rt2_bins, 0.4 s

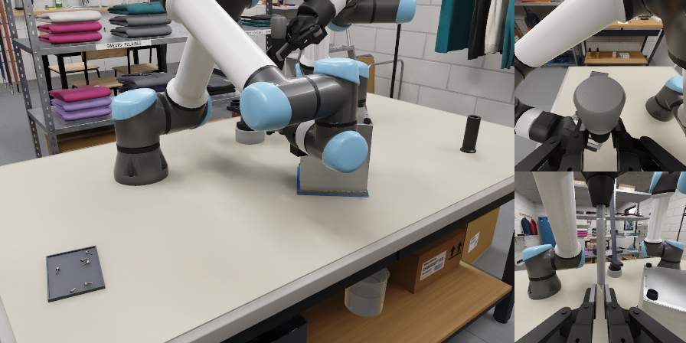R 434 -221 216, -96 26 -6, 26 97 0, 10. L 412 -207 369, 0 -82 -57, -100 0 0, 29. Camera 1220 -866 521, -74 54 -39, 59 81 0

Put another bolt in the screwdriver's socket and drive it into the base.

0 143 92 115 115 116 118 225 138 156 142 128 128 128 199
